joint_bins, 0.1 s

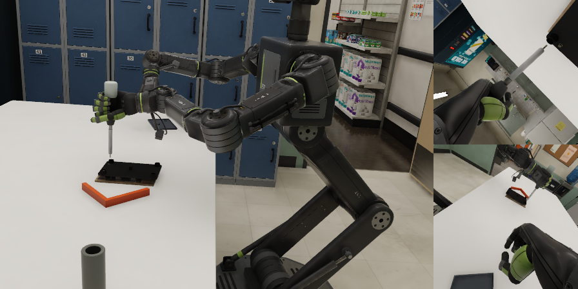R joints 38 63 -28 84 105 -92 -60, 422 -370 86, -16 5 -99, 28 96 0, 0, tips 18 36 106, 19 58 108, 6 43 74, -10 40 66, -21 39 59. L joints 66 21 -80 96 -12 -66 -14, 643 52 185, 86 50 -4, -49 86 18, 0, tips 35 -63 103, 20 -37 69, 5 -36 70, -9 -30 67, -21 -29 65. Torso joints 342. Base. Camera 553 1269 507, -22 -92 -31, -98 21 7

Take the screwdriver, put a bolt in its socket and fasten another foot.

136 123 123 109 122 111 100 0 128 128 128 128 128 128 128 128 128 128 128 128 128 128 128 128 128 128 128 128 128 128 0 128 128 128 128 128 128 128 128 128 128 128 128 128 128 128 128 128 128 128
